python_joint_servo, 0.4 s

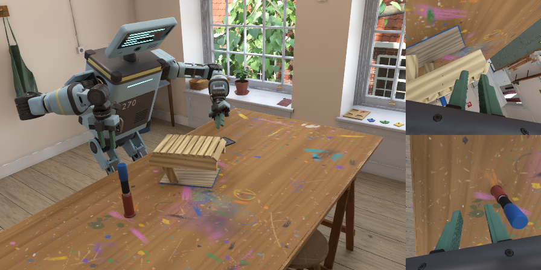R joints 145 77 -107 110 -80 99 -81, 424 -428 279, 0 0 -100, 91 41 0, 35. L joints 93 64 -84 117 -106 21 139, 532 165 177, 52 -70 -49, 79 19 58, 17. Torso joints 419. Base. Camera 1550 -1178 868, -59 70 -40, 78 62 -6
right.servo_j([2.526, 1.342, -1.865, 1.926, -1.392, 1.722, -1.412])
right.gripper.move(0.035)
left.servo_j([1.622, 1.117, -1.464, 2.044, -1.849, 0.363, 2.428])
left.gripper.move(0.017)
torso.move(0.419)
base.move(0.000, 0.000, 0.000)

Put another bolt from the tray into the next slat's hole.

right.servo_j([2.527, 1.342, -1.864, 1.926, -1.392, 1.724, -1.411])
left.servo_j([1.546, 1.130, -1.386, 2.179, -2.327, 0.688, 2.821])
